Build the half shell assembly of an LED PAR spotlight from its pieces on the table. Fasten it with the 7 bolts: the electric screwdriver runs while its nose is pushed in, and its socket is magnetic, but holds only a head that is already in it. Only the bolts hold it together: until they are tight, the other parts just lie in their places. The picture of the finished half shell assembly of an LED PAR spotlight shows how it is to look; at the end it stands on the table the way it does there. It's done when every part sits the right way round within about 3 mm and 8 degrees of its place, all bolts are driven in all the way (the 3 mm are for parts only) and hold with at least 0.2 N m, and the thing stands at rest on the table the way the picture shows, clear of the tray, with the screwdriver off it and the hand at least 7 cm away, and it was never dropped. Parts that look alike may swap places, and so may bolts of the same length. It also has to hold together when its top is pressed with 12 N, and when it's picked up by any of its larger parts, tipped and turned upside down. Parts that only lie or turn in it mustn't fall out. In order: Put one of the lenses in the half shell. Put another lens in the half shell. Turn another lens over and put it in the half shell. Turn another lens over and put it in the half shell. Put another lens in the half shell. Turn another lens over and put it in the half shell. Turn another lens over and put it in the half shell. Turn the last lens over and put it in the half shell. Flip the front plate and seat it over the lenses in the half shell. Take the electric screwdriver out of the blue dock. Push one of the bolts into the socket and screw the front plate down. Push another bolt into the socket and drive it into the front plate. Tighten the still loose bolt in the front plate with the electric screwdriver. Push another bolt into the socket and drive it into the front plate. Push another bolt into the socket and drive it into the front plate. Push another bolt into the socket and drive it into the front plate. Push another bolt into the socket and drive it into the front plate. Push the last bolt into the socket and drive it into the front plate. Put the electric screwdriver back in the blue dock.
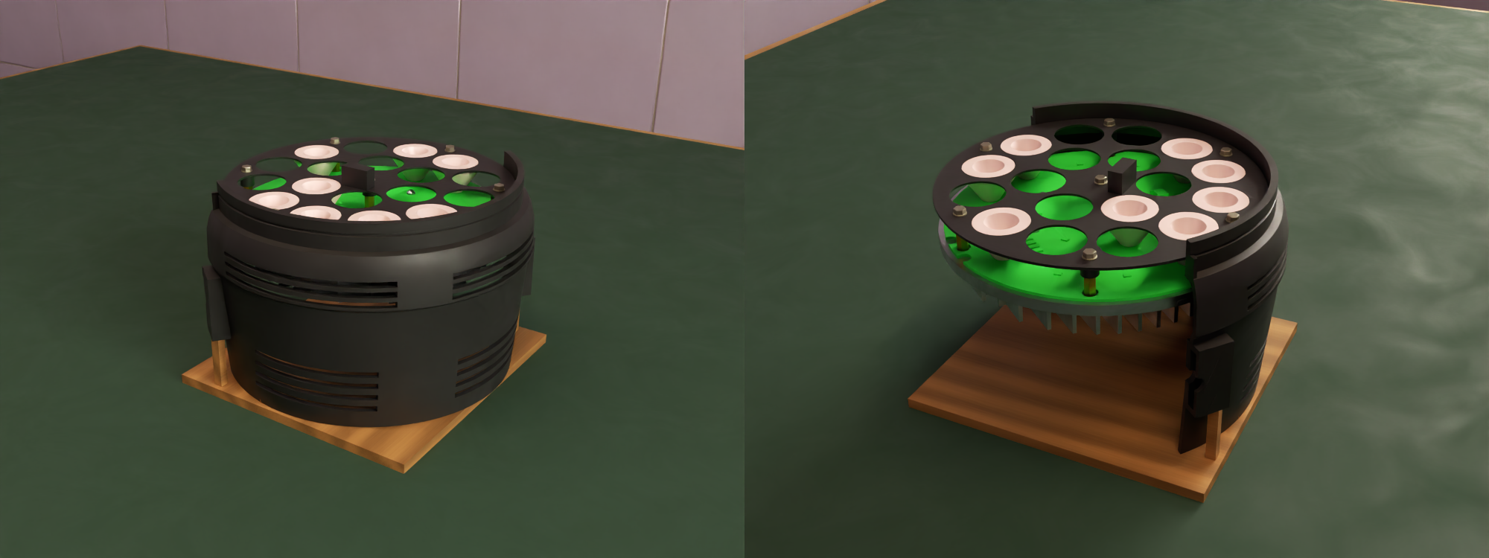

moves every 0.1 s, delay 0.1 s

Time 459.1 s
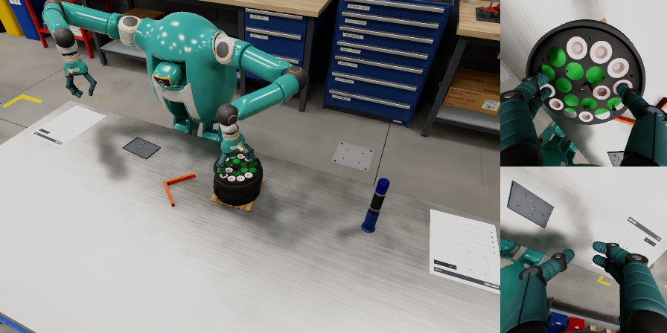C542 R326685577500600500400500494027t500477646i512521647m488521646e292623644 L487713493510599507420512442099t500559646i512442647m488442647e539649536

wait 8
Lt500500501
hold
hold
hold
Lt500501500
hold
Lt500501499
hold
hold
L500498501
L500494501
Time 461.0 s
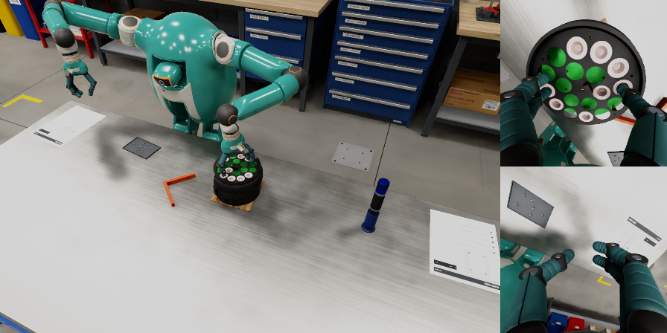C542 R326685577500600500400500493027t500477646i512521647m488521646e292623644 L487713493510599507420512442100t500559645i512442647m488442647e539649536

L501490499500503500500
L502487498500507500500
L503489496500515500500
L504494494500523501500t500500501
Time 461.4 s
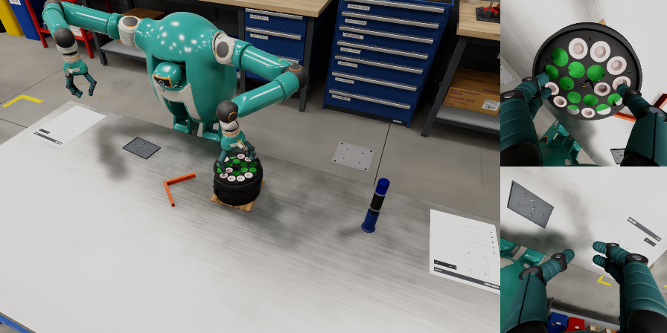C542 R326685577500600500400500494027t500477646i512521647m488521646e292623644 L488708493511599507415512448100t500559645i512442647m488442647e540646536

L505498493500528501500
L506499492500530501500t500499500
L506500492500530500500
L506500492499531500500
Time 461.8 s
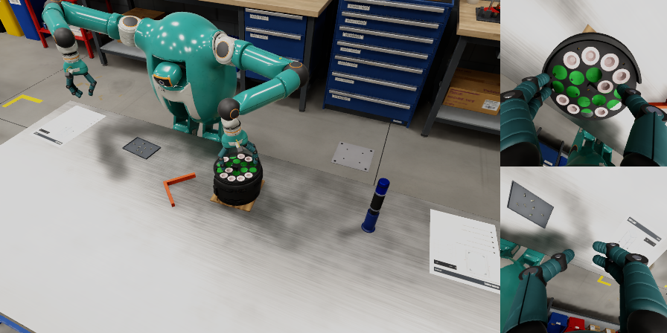C542 R326685577500600500400500494027t500477646i512521647m488521646e292623644 L490707489511599502401511487100t500559646i512442647m488442647e540645537

L506501493499531499500
L506501493500529499500
L505504495500523499500
L504506496500516499500
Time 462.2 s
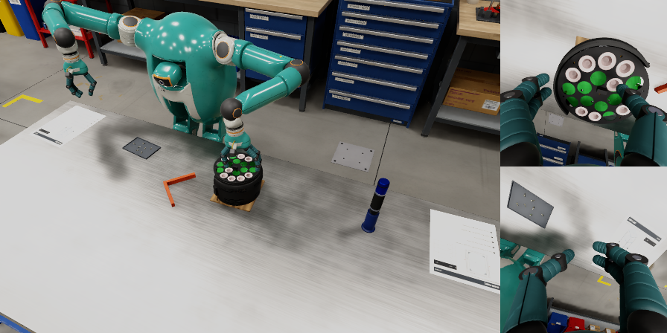C542 R326685577500600500400500494027t500477646i512521647m488521646e292623644 L493707486512599496405512530099t500559645i512442647m488442647e541644538

L502507498500509499500
L500507499
hold
L500502500
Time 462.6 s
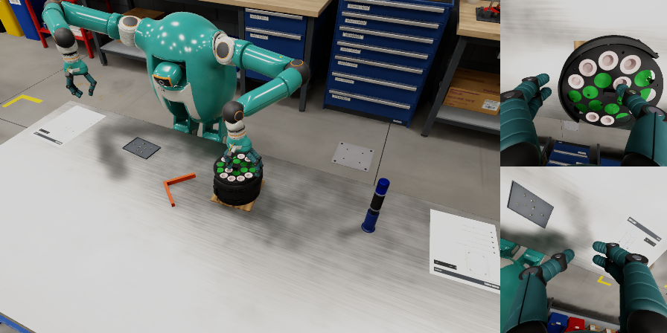C542 R326685577500600500400500494027t500477646i512521647m488521646e292623644 L493710485512599495410513541099t500559645i512442647m488442647e541645538

hold
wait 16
L500501500
L500502499
L499504499
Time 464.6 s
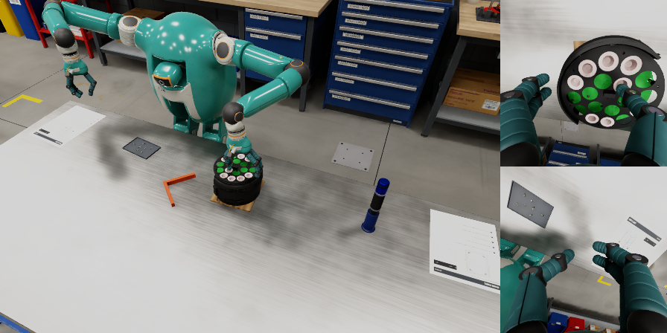C542 R326685577500600500400500494027t500477646i512521647m488521646e292623644 L493711485512599495410513540099t500559645i512442647m488442647e541645538

L499504499
hold
L500501500
hold
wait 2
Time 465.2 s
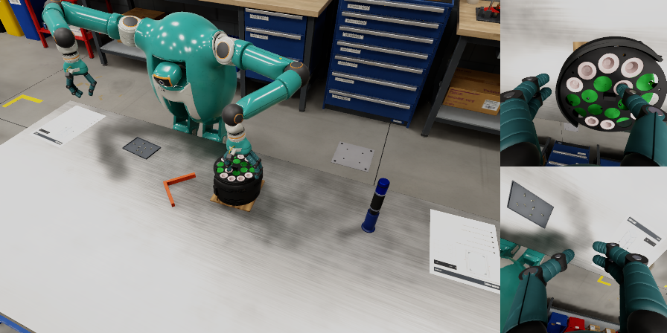C542 R326685577500600500400500494027t500477646i512521647m488521646e292623644 L493712485512599495410513540099t500559645i512442647m488442647e541646538

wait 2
L500501500
hold
L500502500
L500502500
L501502500t500501500
hold
L500502500
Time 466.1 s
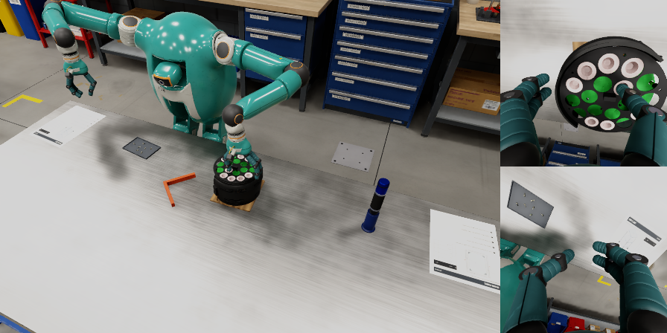C542 R326685577500600500400500494027t500477646i512521647m488521646e292623644 L493712485512599495409513540099t500559645i512442647m488442647e541646538

L499502500
Lt500501501
hold
L500502501
L501502502
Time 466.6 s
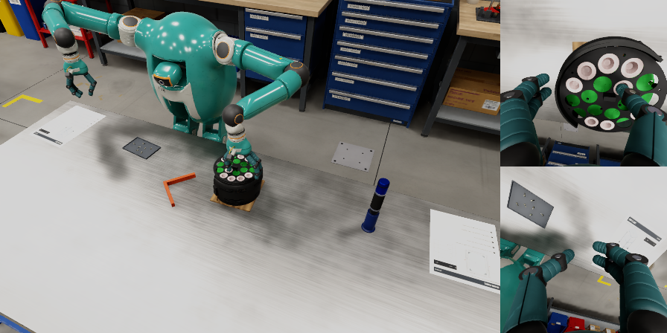C542 R326685577500600500400500494027t500477646i512521647m488521646e292623644 L493712485512599495409513541099t500558646i512442647m488442647e541646538

hold
hold
L500501501
L499502500t500501499
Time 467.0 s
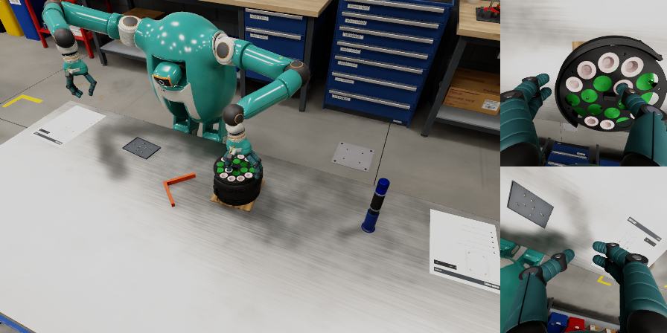C542 R326685577500600500400500493027t500477646i512521647m488521646e292623644 L493712485512599495409513540099t500559646i512442647m488442647e541645538

L498502500
hold
L501501501t500502500
hold
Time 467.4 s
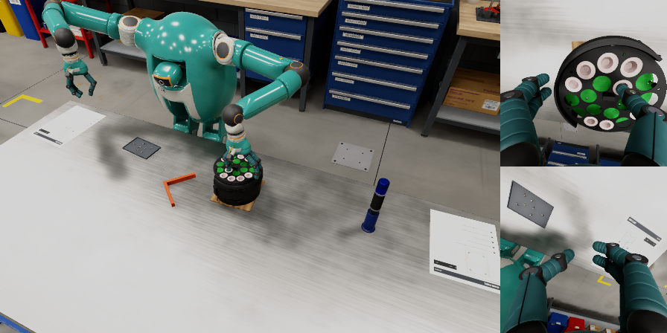C542 R326685577500600500400500494027t500477646i512521647m488521646e292623644 L493712485512599495409513540099t500559645i512442647m488442647e541646538

hold
L500502501
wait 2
L500502500
hold
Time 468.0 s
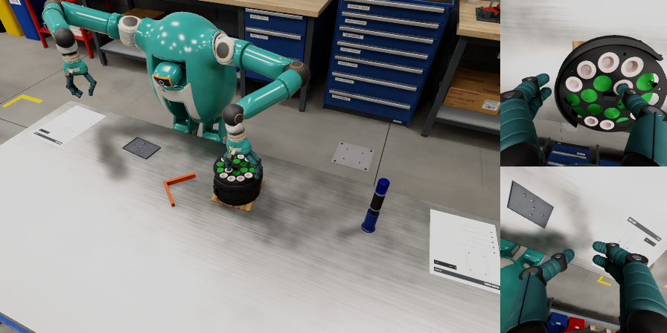C542 R326685577500600500400500494027t500477646i512521647m488521646e292623644 L493712485512599495409513540100t500559645i512442647m488442647e541646538

hold
hold
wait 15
L500498501
L500494501
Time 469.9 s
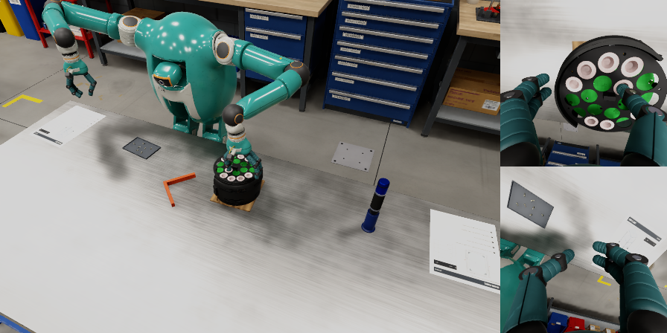C542 R326685577500600500400500494027t500477646i512521647m488521646e292623644 L493712485512599495409513540100t500559646i512442647m488442647e541645538

L497489496
L494486489
L491492484500501501500t500499500
L490502483
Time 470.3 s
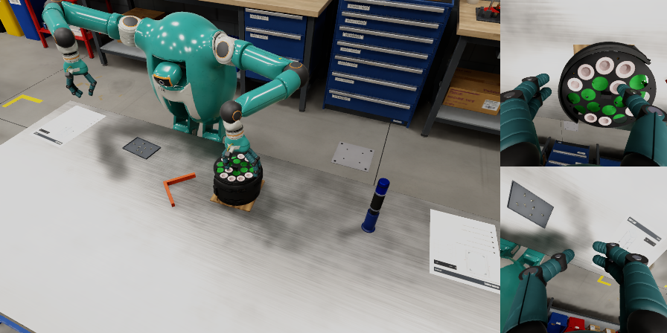C542 R326685577500600500400500494027t500477646i512521647m488521646e292623644 L491708482512599495410513541101t500560645i512442647m488442647e539647535

L493507487
L497507494499500500500
L500504498
hold
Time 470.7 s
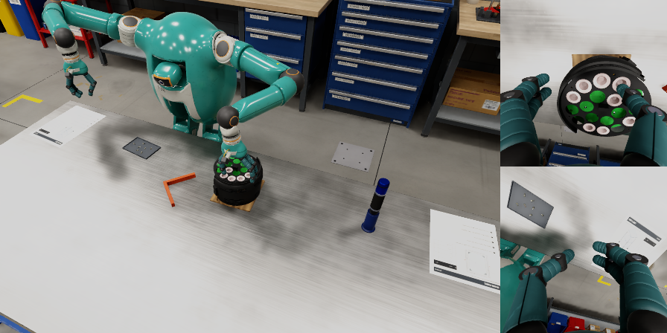C542 R326685577500600500400500493027t500477646i512521647m488521646e292623644 L489710478511599494410513541100t500559645i512442647m488442647e537650533

L500501500
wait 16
L500499500
L500496501500501500500
L501493503500504500500
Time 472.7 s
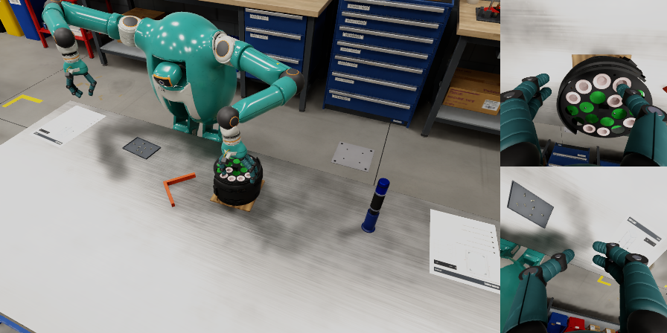C542 R326685577500600500400500494027t500477646i512521647m488521646e292623644 L489710478511599494410513541100t500559645i512442647m488442647e537650533

L503492506500511500500
L505495509501515500500
L505501509501515500500
L504506507500512500500
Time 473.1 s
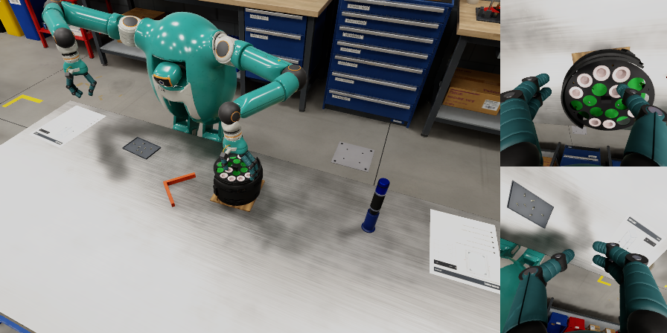C542 R326685577500600500400500493027t500477646i512521647m488521646e292623644 L491708481510599493418512555100t500559645i512442647m488442647e540646536

L502507504500507500500
L501506501
hold
hold
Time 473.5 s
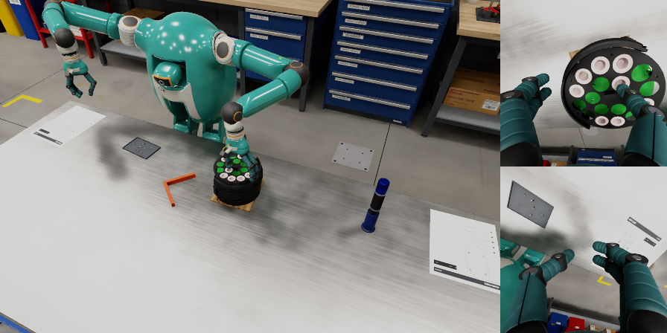C542 R326685577500600500400500494027t500477646i512521647m488521646e292623644 L491710482510599492423512563100t500559645i512442647m488442647e541646537

hold
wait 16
L500501500
L500503500
L500504500
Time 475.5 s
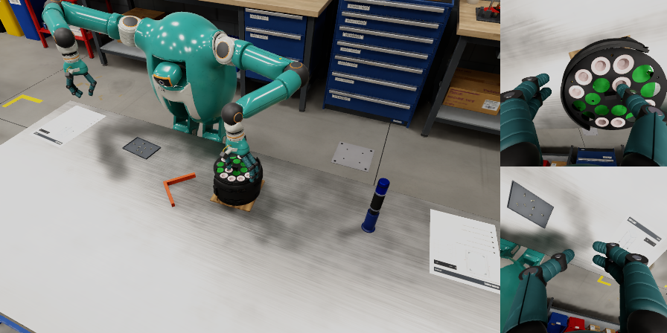C542 R326685577500600500400500494027t500477646i512521647m488521646e292623644 L491711482510599492423512563100t500559645i512442647m488442647e541646537

L500504500
L500503500
hold
hold
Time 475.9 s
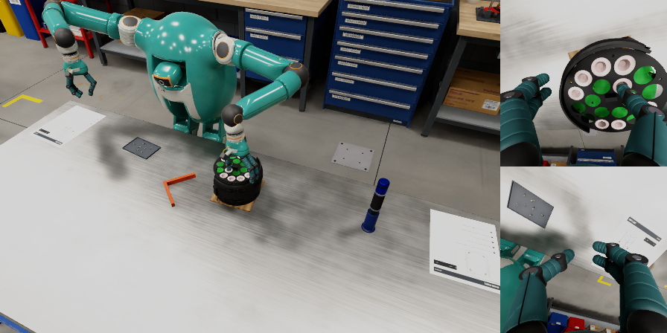C542 R326685577500600500400500494027t500477646i512521647m488521646e292623644 L491712482509599492423512563100t500559645i512442647m488442647e541646537

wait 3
Lt500499500
hold
L501501499
hold
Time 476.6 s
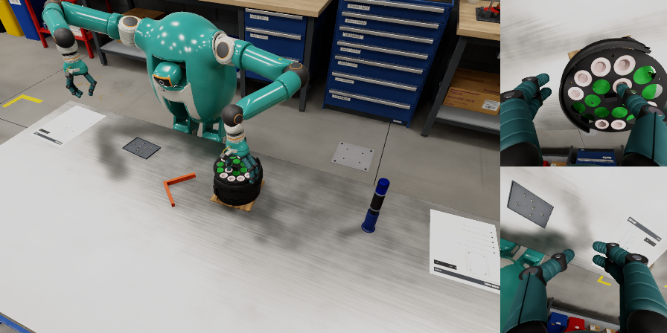C542 R326685577500600500400500494027t500477646i512521647m488521646e292623644 L491712482509599493423512563100t500559645i512442647m488442647e541647537

L501502500
hold
hold
L500501499
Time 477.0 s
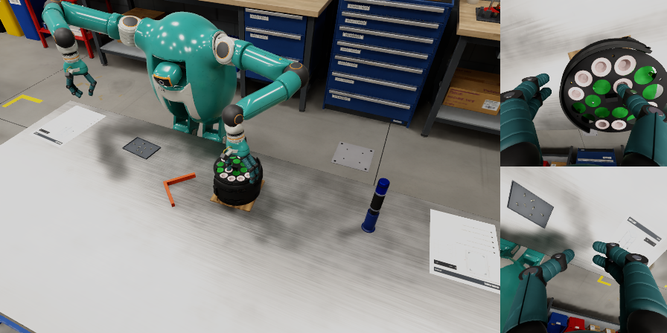C542 R326685577500600500400500494027t500477646i512521647m488521646e292623644 L491712482509599493423512563100t500559645i512442647m488442647e541646537

hold
L500502499
hold
hold
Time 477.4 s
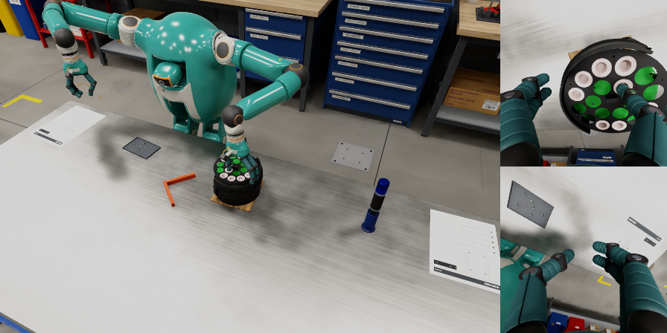C542 R326685577500600500400500494027t500477646i512521647m488521646e292623644 L491712482509599493423512563099t500559645i512442647m488442647e540647537

L499501502
hold
hold
L500502499t500502500
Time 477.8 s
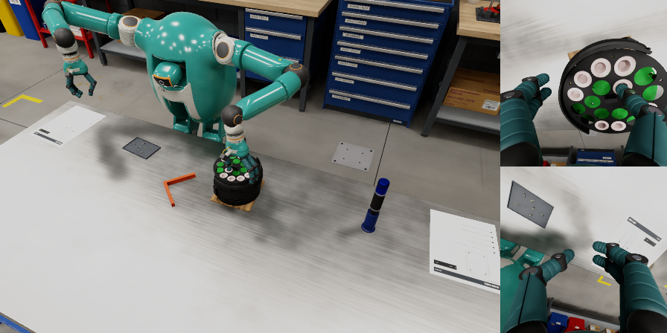C542 R326685577500600500400500494027t500477646i512521647m488521646e292623644 L491712482509599492423512562098t500558645i512442647m488442647e540647537

hold
hold
hold
hold
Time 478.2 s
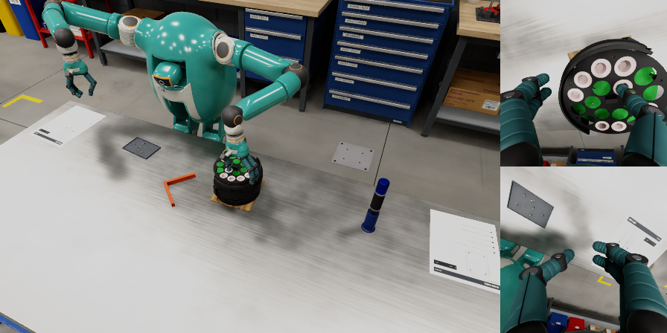C542 R326685577500600500400500494027t500477646i512521647m488521646e292623644 L491712482509599492423512563099t500558645i512442647m488442647e540647537

L501501500
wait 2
Lt500502501
hold
Lt500502500
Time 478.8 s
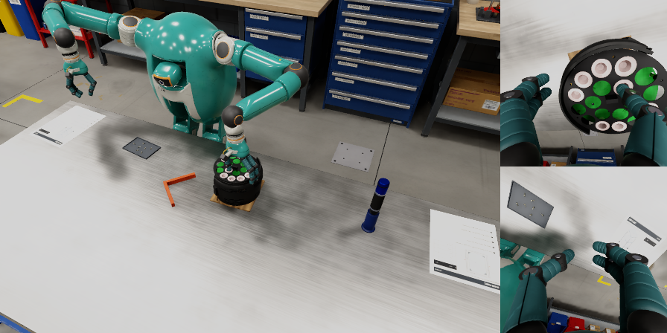C542 R326685577500600500400500493027t500477646i512521647m488521646e292623644 L491712482509599492423512562100t500559646i512442647m488442647e540647537

L500502501
hold
hold
hold
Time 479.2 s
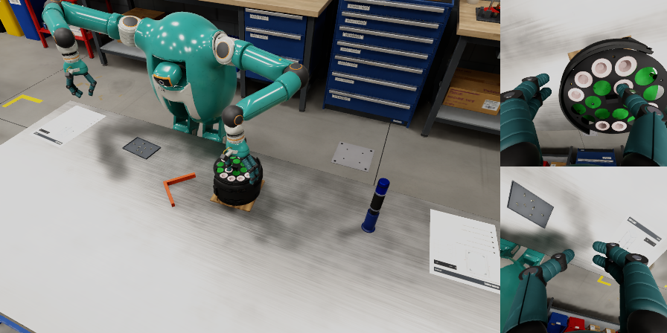C542 R326685577500600500400500494027t500477646i512521647m488521646e292623644 L491713482509599492423512562099t500559645i512442647m488442647e541647537

hold
hold
hold
Lt500501499
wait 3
L500501500
hold
hold
L500500500
L500496500
L500492500500499500500
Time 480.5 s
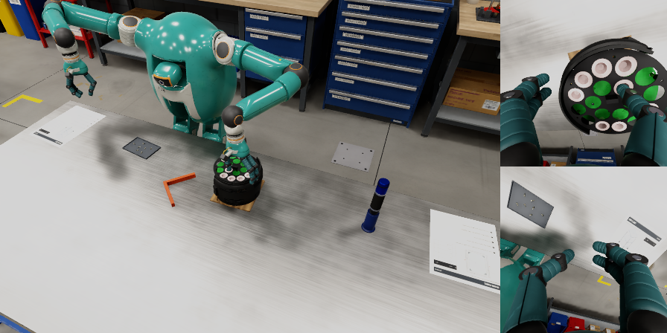C542 R326685577500600500400500494027t500477646i512521647m488521646e292623644 L491712482509599493423512562100t500559645i512442647m488442647e540647537

L501487500500496500500
L503487500500490500500t500500501
L505491499500482500500
L507496499500475500500t500499500
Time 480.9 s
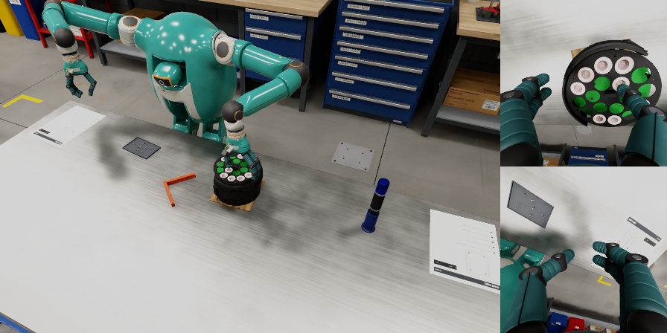C542 R326685577500600500400500494027t500477646i512521647m488521646e292623644 L493707482510599494414512550100t500560646i512442647m488442647e541645537

L507499499500472500500t500499500
L508500499500471500500
L508501499500471499500
L507502499500474499500
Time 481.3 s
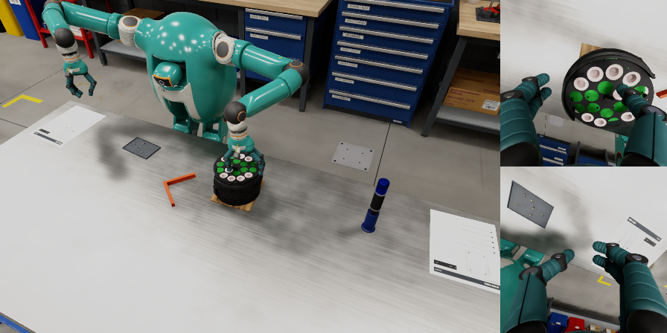C542 R326685577500600500400500494027t500477646i512521647m488521646e292623644 L496707482512599499401512510099t500559646i512442647m488442647e540645537

L505505500500481499500
L504507500500488500500
L502507500500495500500
L500505500
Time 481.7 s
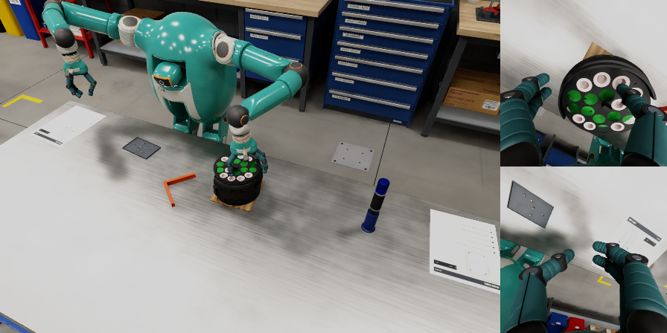C542 R326685577500600500400500494027t500477646i512521647m488521646e292623644 L498709482512599501401513490099t500559646i512442647m488442647e540646537

hold
L500501500
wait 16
L500501500
L500503500
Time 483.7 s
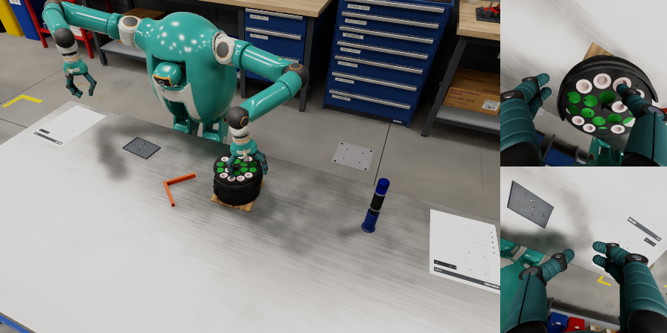C542 R326685577500600500400500494027t500477646i512521647m488521646e292623644 L498710482513599501401513490099t500559646i512442647m488442647e540647536

L500504500
L500504500
L500503500
hold
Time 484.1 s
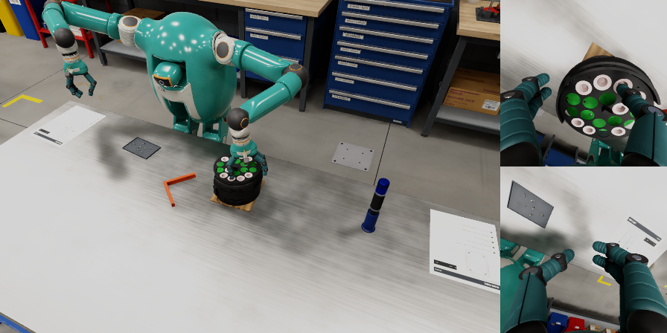C542 R326685577500600500400500494027t500477646i512521647m488521646e292623644 L498712482513599501401513490099t500559646i512442647m488442647e540647536

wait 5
L500501500
L500502500
hold
hold
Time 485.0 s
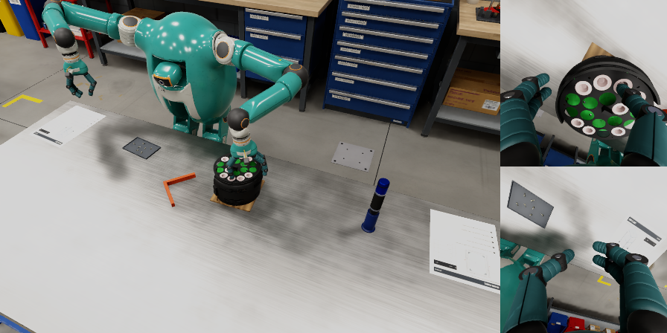C542 R326685577500600500400500494027t500477646i512521647m488521646e292623644 L498712482512599501401512490099t500559646i512442647m488442647e540647537

hold
L500501500
hold
L499501499
Lt500501500
L499502500
L500502501
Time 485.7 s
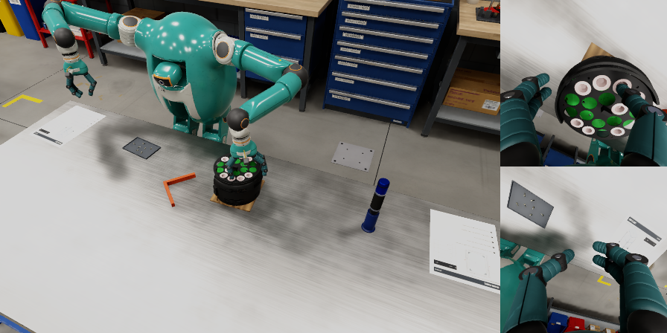C542 R326685577500600500400500493027t500477646i512521647m488521646e292623644 L497712482512599501401512490099t500559646i512442647m488442647e540647536

L501502502
hold
L500501501
L499501500
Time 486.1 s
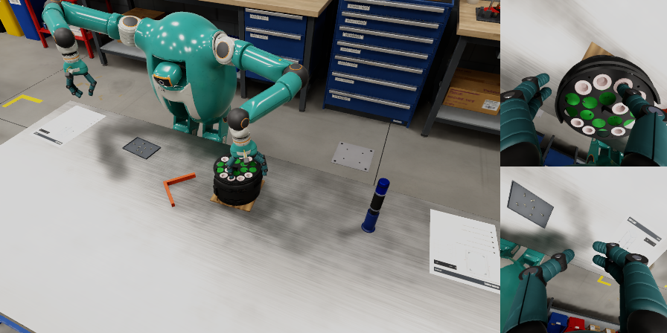C542 R326685577500600500400500494027t500477646i512521647m488521646e292623644 L497712482512599501401512490100t500560645i512442647m488442647e540647537

L499501499t500499500
L499502499
L500502500
hold
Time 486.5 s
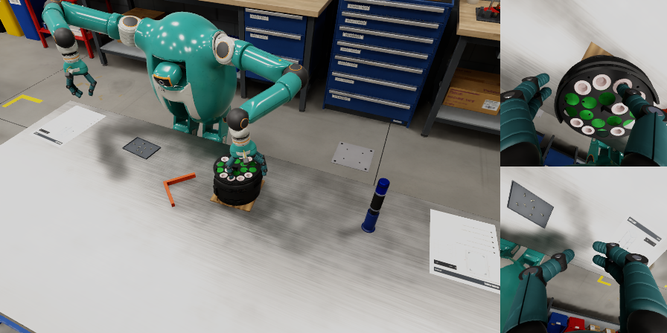C542 R326685577500600500400500494027t500477646i512521647m488521646e292623644 L497712482512599501401512490100t500559645i512442647m488442647e540647536

L501501500
hold
hold
hold
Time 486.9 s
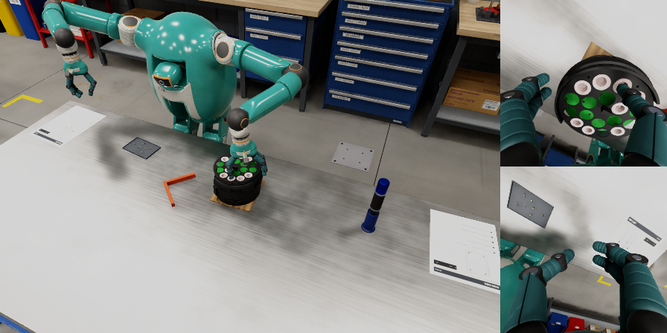C542 R326685577500600500400500494027t500477646i512521647m488521646e292623644 L497712482512599501401512490100t500559645i512442647m488442647e540647536

hold
hold
Lt500499501
hold
hold
Lt500499500
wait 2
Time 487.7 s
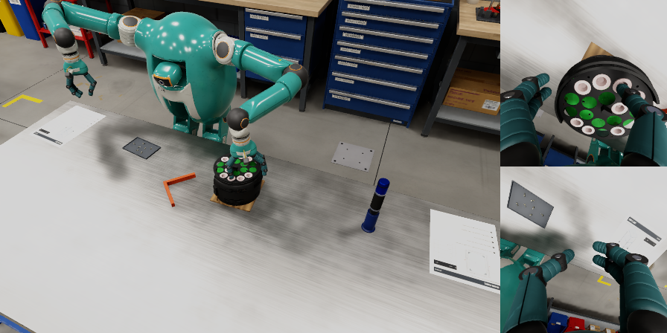C542 R326685577500600500400500494027t500477646i512521647m488521646e292623644 L497712482512599501401512490099t500559646i512442647m488442647e540647536

hold
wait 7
L500500500500499499500
L500496500
L499494500
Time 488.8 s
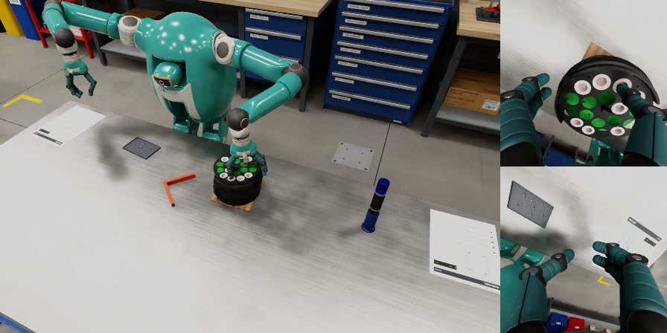C542 R326685577500600500400500494027t500477646i512521647m488521646e292623644 L497712482512599501401512489099t500559646i512442647m488442647e540647536

hold
Lt500501500
hold
L500500500
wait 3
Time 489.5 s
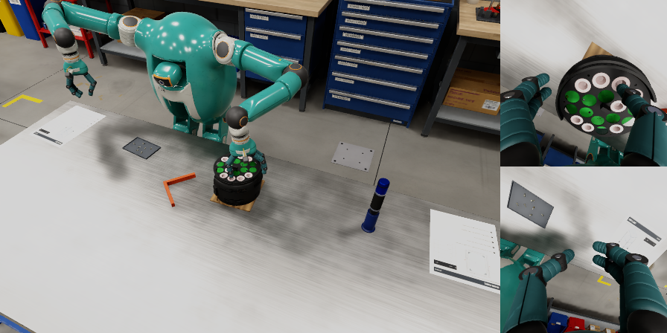C542 R326685577500600500400500494027t500477646i512521647m488521646e292623644 L497710482513599501401513489100t500559646i512442647m488442647e540647536

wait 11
L500499500
L499496501
L496494502
L490494505
L486496508
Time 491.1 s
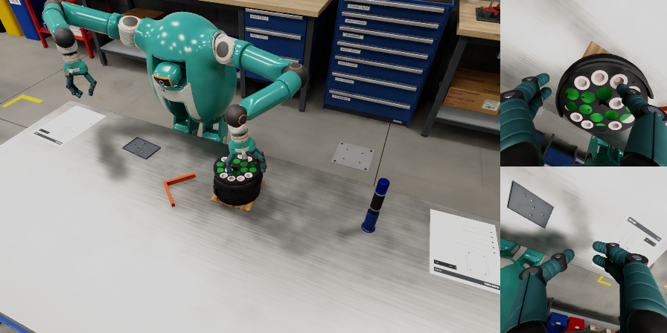C542 R326685577500600500400500494027t500477646i512521647m488521646e292623644 L495708483513599501401513489100t500559646i512442647m488442647e540646536

L486501508
L489505506
L494507503
L498506501
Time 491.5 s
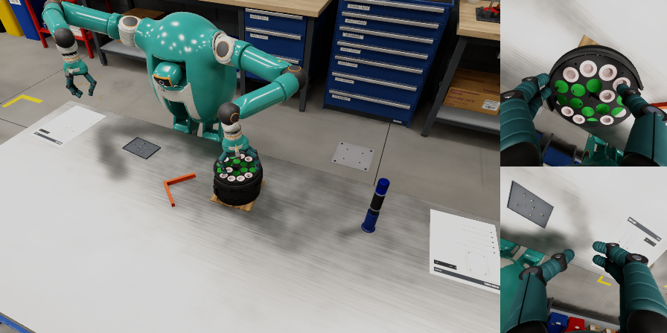C542 R326685577500600500400500494027t500477646i512521647m488521646e292623644 L490709486513599501401513489100t500559646i512442647m488442647e538648535

hold
hold
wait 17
L500501500
L500503500
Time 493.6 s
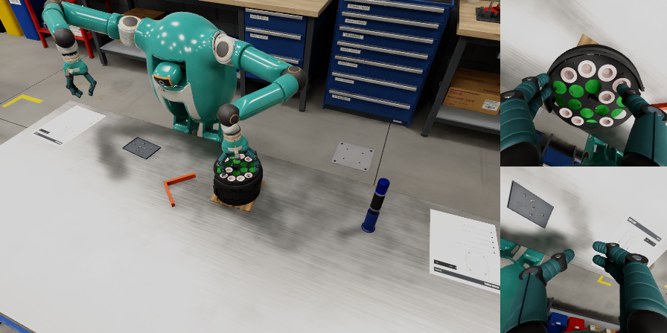C542 R326685577500600500400500494027t500477646i512521647m488521646e292623644 L490710486513599501401513489100t500559646i512442647m488442647e538649535

L501504500
L501504500
L500503500
hold
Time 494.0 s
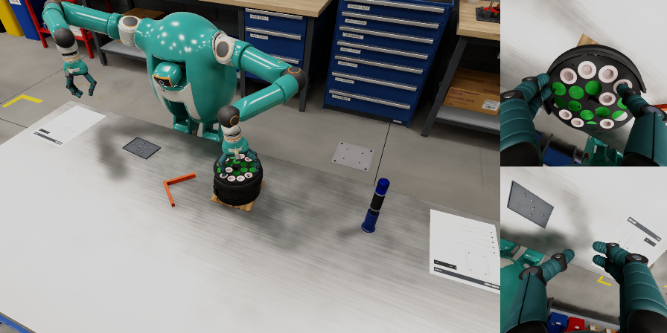C542 R326685577500600500400500494027t500477646i512521647m488521646e292623644 L490712486513599501401513489100t500559646i512442647m488442647e538649535

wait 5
L500501500
hold
hold
L500502500
Lt500500499
hold
hold
